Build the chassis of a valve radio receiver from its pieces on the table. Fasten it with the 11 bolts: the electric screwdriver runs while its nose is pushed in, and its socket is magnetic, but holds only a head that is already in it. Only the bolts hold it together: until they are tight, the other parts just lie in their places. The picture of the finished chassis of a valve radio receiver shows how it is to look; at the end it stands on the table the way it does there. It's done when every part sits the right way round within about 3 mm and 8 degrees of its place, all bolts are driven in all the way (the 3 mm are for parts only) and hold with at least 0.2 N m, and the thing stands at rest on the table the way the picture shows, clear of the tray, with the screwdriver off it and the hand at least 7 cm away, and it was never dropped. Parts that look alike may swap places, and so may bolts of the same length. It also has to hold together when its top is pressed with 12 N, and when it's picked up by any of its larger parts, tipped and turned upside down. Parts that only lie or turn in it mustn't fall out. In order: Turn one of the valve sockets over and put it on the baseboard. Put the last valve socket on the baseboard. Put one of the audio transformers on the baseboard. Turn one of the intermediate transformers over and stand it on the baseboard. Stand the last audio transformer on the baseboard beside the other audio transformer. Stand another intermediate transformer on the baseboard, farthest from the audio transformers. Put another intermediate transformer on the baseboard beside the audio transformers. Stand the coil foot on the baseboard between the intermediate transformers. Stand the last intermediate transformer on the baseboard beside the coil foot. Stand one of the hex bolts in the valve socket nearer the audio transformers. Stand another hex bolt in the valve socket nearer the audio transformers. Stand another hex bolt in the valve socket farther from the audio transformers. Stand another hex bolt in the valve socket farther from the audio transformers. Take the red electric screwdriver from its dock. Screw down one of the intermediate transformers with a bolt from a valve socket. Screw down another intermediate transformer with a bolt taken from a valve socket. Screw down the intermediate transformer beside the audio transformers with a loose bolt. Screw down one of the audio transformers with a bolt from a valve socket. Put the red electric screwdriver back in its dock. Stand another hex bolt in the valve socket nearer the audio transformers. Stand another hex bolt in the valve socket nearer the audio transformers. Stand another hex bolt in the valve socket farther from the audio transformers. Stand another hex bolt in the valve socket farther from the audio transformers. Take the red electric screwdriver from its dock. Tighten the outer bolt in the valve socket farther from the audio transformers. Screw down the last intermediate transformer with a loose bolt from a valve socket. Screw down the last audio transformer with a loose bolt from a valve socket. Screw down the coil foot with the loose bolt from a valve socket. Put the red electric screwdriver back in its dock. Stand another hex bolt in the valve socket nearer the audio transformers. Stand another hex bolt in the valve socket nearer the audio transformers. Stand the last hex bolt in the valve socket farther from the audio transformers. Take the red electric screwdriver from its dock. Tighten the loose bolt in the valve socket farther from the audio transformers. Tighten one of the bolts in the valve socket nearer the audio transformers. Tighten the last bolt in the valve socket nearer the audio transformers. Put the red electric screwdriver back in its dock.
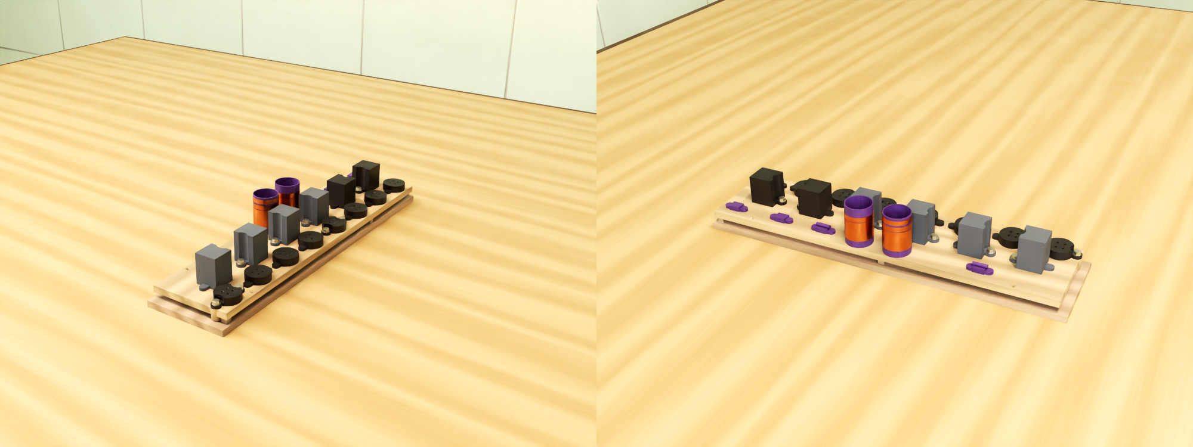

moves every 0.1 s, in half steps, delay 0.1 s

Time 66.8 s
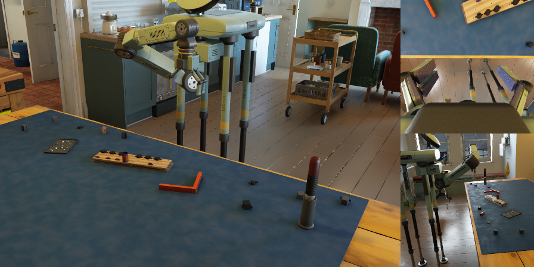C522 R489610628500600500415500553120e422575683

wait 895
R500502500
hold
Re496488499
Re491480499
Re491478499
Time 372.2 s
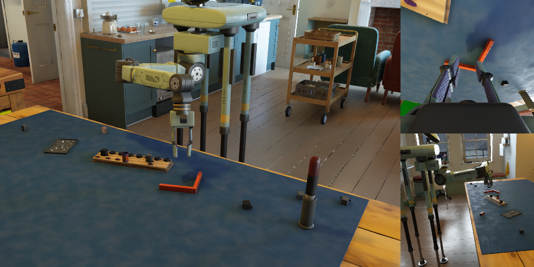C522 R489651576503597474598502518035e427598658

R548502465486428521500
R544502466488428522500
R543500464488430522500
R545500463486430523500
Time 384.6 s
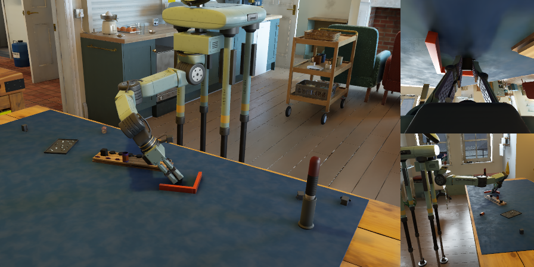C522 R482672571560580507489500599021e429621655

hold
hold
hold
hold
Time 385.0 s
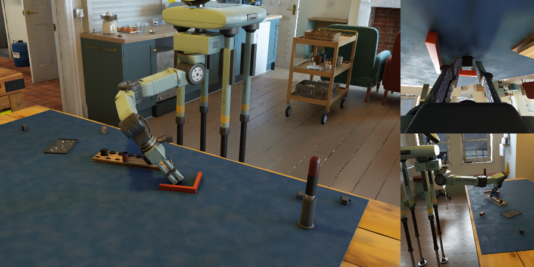C522 R482672571560580507489500599035e429621655

hold
hold
hold
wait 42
R500492500
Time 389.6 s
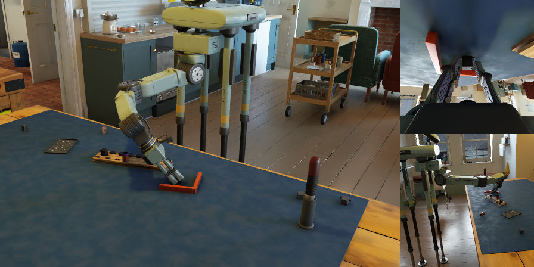C522 R482672571560580507489500599032e429621655

R500478500
R500468500499500509504
R504464499497500524500
R506470500496500543500
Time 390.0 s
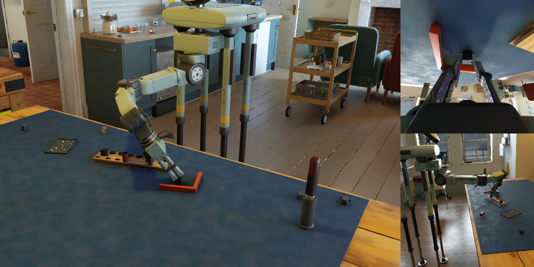C522 R482667570556582506489500599036e428618655

R511488501493500561500
R511498501493500565500
R509500501494500562500
R506506500496500547500
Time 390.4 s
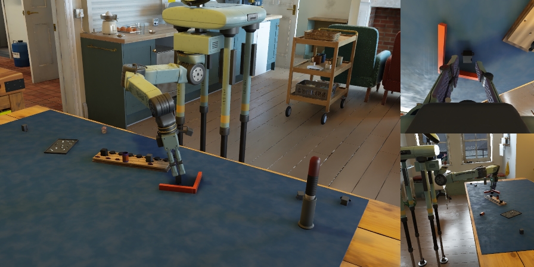C522 R484665571517599502489500599036e433602652

R504516501497500524500
R500518500499500509500
R498510501
hold
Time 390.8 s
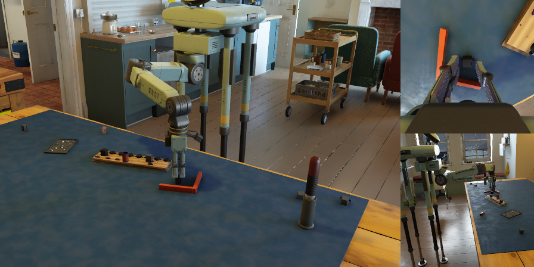C522 R484667571499600500489500599036e439596648

R500500500
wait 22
R500504500
R500514500500498500500
R500524500
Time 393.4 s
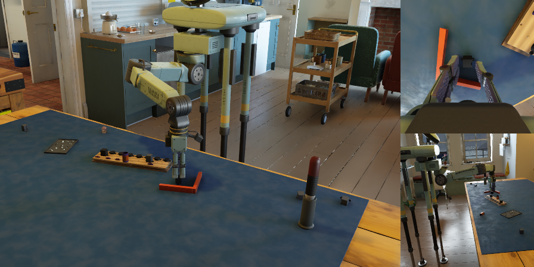C522 R484668571500600500489500599036e439596648

R500524500500498500500
R500518500
R500510500
hold
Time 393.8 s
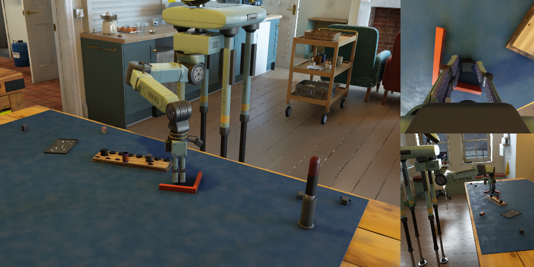C522 R484672571500600500487500599036e439599648

R500500500500500500477
hold
hold
hold
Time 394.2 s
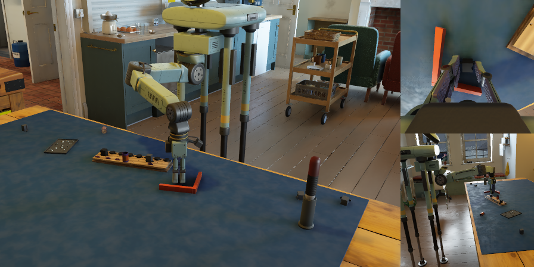C522 R484673571500600500487500599028e439599648

hold
hold
hold
hold
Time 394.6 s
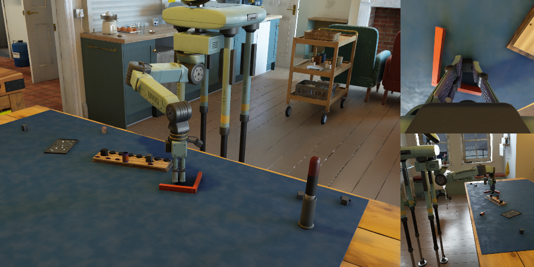C522 R484673571500600500487500599021e439599648

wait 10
R498498501
R498482501
R499460502
R499434502
R492422507500496500500
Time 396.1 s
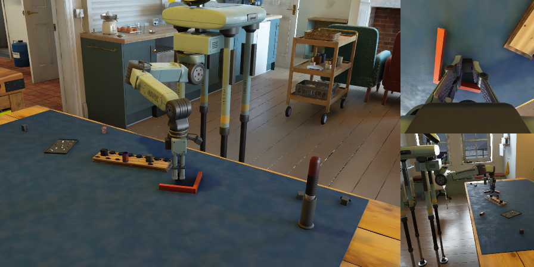C522 R484667571500600500488500599021e438595649

R467432523500482500500
R443454538502470499500
R424476552502462499500
R418494559502456499500
